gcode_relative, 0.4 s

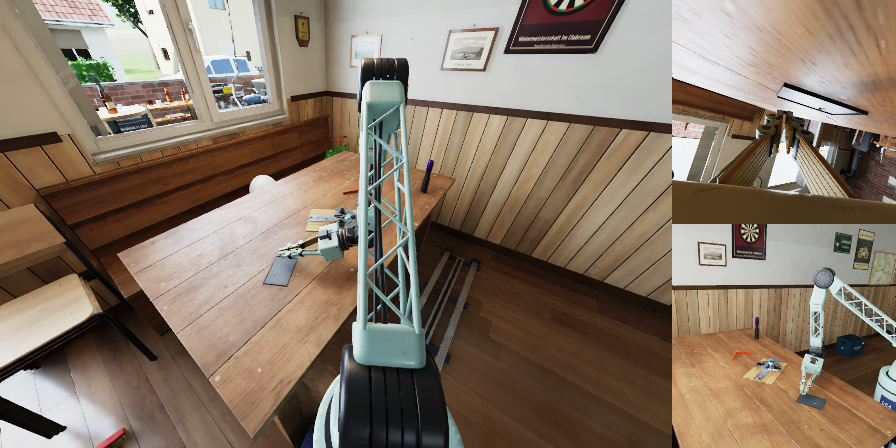R 570 -298 815, 81 50 -32, -56 81 -15, 5. Base. Head -56 37. Camera 28 138 1456, 45 -67 -60, -83 -56 0

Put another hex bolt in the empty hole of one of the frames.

G91 G1 X-16.3 Y-59.2 Z12.4 A-22.4 B-1.3 C16.6 S0.1
